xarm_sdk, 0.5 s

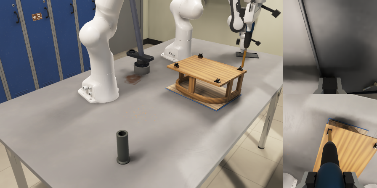R 562 96 344, 2 0 -100, 18 -98 0, 34. L 339 732 22, 0 0 -100, 31 -95 0, 0. Camera 939 -1093 620, -58 67 -47, 76 65 0
right.set_servo_cartesian([562.2, 95.7, 343.8, 179.8, -1.4, 10.6])
right.set_gripper_position(364)
left.set_servo_cartesian([339.4, 731.9, 21.8, -179.9, 0.0, 18.2])
left.set_gripper_position(0)

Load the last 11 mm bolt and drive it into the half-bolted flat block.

right.set_servo_cartesian([562.3, 95.6, 340.9, 179.8, -1.4, 10.6])
right.set_gripper_position(3)
left.set_servo_cartesian([344.7, 721.8, 21.0, -179.9, -0.1, 18.2])
left.set_gripper_position(4)
